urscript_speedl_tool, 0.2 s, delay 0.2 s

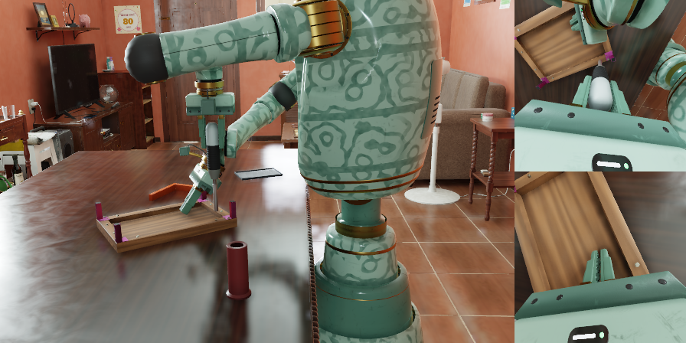R -207 457 1355, -55 81 -19, -31 1 95, 4. L -116 260 1265, 0 100 2, 100 0 -7, 32. Base. Camera 483, -1 26 97, 100 3 0

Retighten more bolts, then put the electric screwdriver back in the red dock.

speedl(in_tool([0.000, 0.000, 0.000, 0.00, 0.00, 0.00]), a=5) # right
rq_move(239) # right
speedl(in_tool([0.000, 0.000, 0.000, 0.00, 0.00, 0.00]), a=5) # left
rq_move(203) # left
set_base([0.000, 0.000, 0.00])
